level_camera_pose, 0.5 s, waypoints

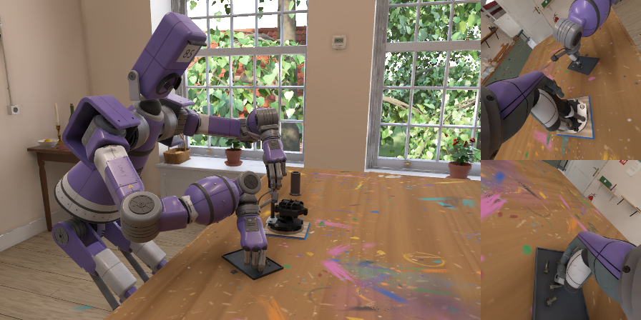R 40 498 895, 1 100 0, 12 0 -99, 0, tips 18 39 105, 19 54 107, 6 45 62, -10 43 56. L 101 350 1184, 6 100 1, -17 0 99, 51, tips 15 -14 124, 23 -81 125, 7 -80 125, -10 -40 66. Base. Camera 1256, 0 22 97, 100 1 0
R510624474501600500512500401000t500500500i500500500m500500500r500500500 L525587546506600501483500599051t500500500i500500500m500500500r500500500 B500500500

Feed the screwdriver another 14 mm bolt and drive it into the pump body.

R510625474500600501512500401000t501503499i501494497r500499501 L525588546506600501483500599023t501476496i500516498m499514498r500500499
